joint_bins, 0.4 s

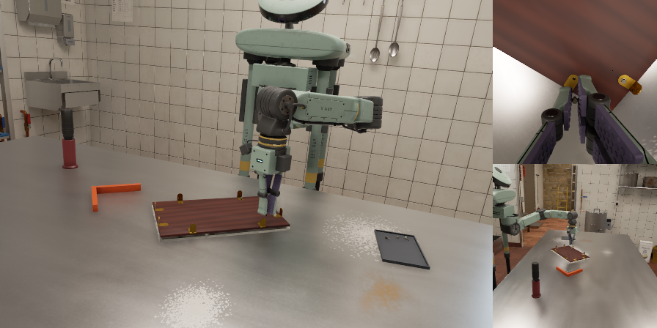R joints -66 101 83 100 79 94 74, 719 127 62, 1 -1 -100, -94 33 -2, 6. Torso joints 543. Base. Camera 1493 331 403, -91 -30 -29, -34 94 8

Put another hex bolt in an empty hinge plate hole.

130 127 130 132 128 127 122 1 128 128 128 128
